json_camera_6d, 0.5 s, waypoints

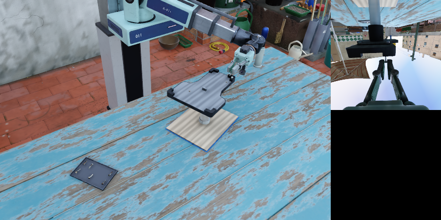R 277 -170 1208, -59 58 -56, 81 40 -44, 6. Base. Camera 878, 0 -76 -65
{"arm": {"position": [0.277, -0.170, 1.208], "rotation": [0.036, 0.708, 0.705, 0.806, 0.397, -0.440], "gripper": 0.006}, "base": [0.000, 0.000, 0.000]}

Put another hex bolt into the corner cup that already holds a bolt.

{"arm": {"position": [0.278, -0.167, 1.211], "rotation": [0.037, 0.711, 0.702, 0.806, 0.394, -0.442], "gripper": 0.006}, "base": [0.000, 0.000, 0.000]}
